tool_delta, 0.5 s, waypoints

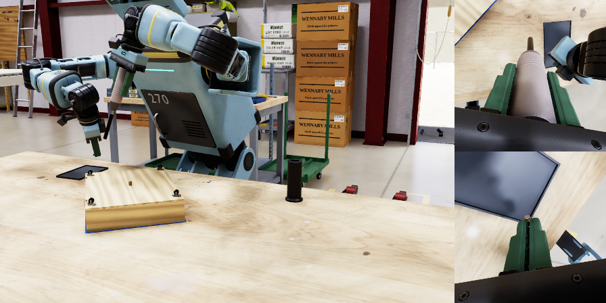R -440 342 1497, 3 93 38, -33 -35 88, 2. L -320 121 1365, -34 94 4, -73 -29 61, 33. Base. Camera 1168, 0 22 97, 100 1 0

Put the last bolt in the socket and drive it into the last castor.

R498491490485494538499 L500500499500500500467 B500500500
